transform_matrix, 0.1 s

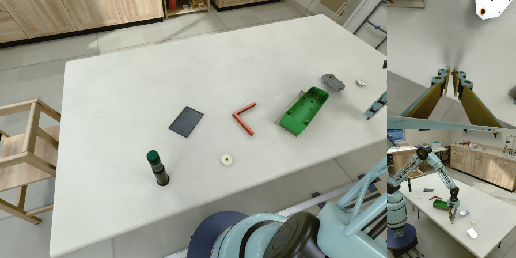R 582 -543 48, -8 -7 -99, 66 -75 0, 10. Base. Head 2 57. Camera 50 213 664, 55 2 -84, 4 -100 0
matrix: 0.749 0.658 -0.077 0.582 0.655 -0.753 -0.068 -0.543 -0.103 0.000 -0.995 0.048; gripper: 0.010
base: 0.000 0.000 0.000
head: 0.043 0.989

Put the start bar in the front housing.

matrix: 0.752 0.659 -0.011 0.582 0.659 -0.752 -0.009 -0.544 -0.014 -0.001 -1.000 0.048
